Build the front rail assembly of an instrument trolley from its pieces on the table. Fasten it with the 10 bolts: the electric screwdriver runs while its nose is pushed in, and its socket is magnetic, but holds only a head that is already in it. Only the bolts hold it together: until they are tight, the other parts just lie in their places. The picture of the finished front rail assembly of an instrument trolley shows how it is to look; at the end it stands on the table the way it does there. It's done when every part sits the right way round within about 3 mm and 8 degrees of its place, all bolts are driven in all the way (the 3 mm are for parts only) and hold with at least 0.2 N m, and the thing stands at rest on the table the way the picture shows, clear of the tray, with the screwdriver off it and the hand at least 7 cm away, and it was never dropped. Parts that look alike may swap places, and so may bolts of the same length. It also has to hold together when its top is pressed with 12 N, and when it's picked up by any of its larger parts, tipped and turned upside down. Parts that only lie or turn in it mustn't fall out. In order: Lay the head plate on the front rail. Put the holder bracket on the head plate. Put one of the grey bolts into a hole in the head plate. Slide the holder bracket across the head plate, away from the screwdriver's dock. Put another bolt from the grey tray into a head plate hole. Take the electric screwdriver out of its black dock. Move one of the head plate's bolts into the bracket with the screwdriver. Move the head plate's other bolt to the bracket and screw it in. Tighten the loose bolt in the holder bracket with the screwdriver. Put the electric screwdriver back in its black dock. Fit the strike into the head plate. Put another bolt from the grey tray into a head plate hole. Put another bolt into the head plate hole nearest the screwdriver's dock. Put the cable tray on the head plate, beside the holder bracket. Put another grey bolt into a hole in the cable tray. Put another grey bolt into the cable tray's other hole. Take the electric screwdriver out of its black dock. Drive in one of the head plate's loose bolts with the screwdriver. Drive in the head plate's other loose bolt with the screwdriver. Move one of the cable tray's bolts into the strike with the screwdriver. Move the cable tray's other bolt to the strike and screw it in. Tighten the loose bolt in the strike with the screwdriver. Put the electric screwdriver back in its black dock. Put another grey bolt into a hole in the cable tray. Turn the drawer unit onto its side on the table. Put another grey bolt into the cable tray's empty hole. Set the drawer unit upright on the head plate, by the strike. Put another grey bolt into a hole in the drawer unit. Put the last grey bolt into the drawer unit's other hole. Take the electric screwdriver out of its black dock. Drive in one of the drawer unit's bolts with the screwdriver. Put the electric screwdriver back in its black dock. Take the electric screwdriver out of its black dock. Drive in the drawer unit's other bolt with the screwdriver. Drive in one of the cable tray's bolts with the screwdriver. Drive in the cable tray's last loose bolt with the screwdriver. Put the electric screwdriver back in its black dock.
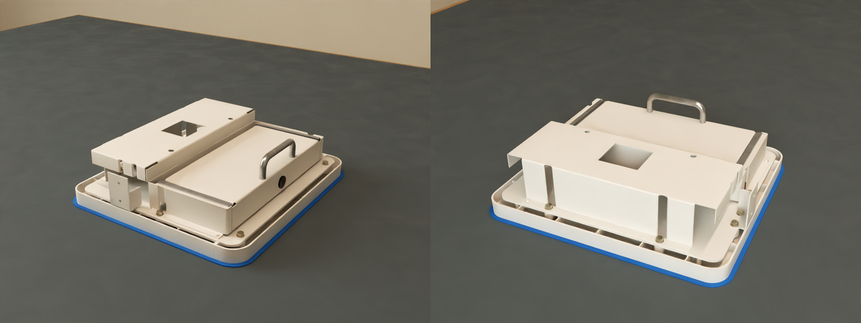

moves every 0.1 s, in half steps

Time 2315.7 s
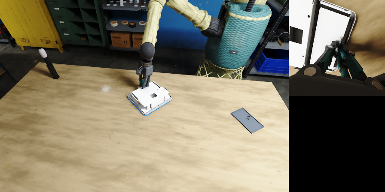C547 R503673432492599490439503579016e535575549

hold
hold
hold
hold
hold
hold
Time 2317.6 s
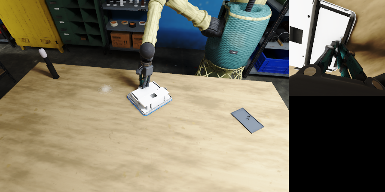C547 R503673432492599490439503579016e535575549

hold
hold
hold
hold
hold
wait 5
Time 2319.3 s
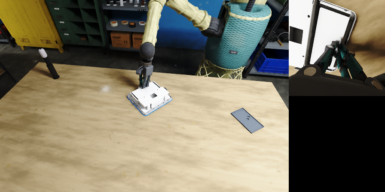C547 R503673432492599490439503579016e535575549

hold
hold
hold
hold
hold
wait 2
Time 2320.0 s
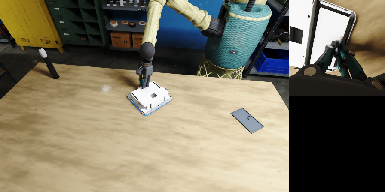C547 R503673432492599490439503579016e535575549

hold
hold
hold
hold
hold
hold
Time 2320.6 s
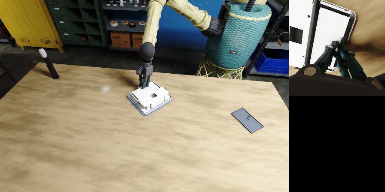C547 R503673432492599490439503579016e535575549

hold
hold
hold
hold
hold
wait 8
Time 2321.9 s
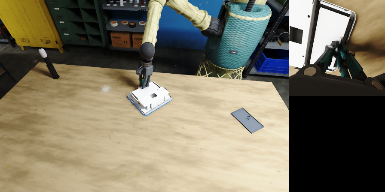C547 R503673432492599490439503579016e535575549

hold
hold
hold
hold
hold
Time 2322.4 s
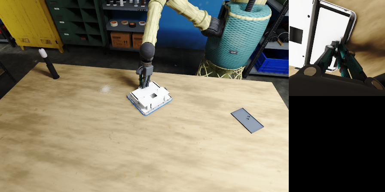C547 R503673432492599490439503579016e535575549

hold
hold
hold
hold
hold
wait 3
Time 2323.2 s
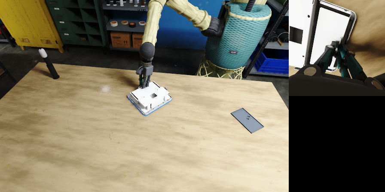C547 R503673432492599490439503579016e535575549

hold
hold
hold
hold
hold
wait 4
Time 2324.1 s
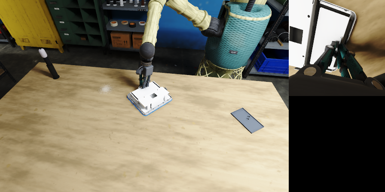C547 R503673432492599490439503579016e535575549

hold
hold
hold
hold
hold
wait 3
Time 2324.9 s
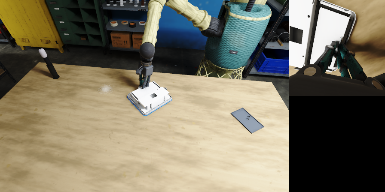C547 R503673432492599490439503579016e535575549

hold
hold
hold
hold
hold
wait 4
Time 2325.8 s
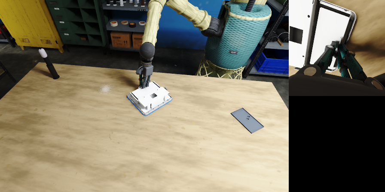C547 R503673432492599490439503579016e535575549

hold
hold
hold
hold
hold
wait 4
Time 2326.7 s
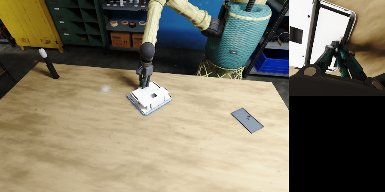C547 R503673432492599490439503579016e535575549

hold
hold
hold
hold
hold
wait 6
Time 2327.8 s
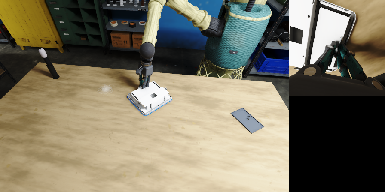C547 R503673432492599490439503579016e535575549

hold
hold
hold
hold
R502496502
R504482504e499498512
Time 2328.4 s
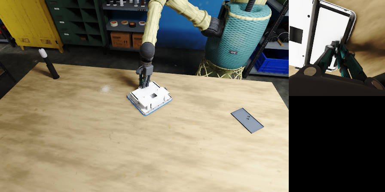C547 R503672433492599490439503579016e535575549

R504460504
R504444504
R514436499
R530436493
R557452483e520472497
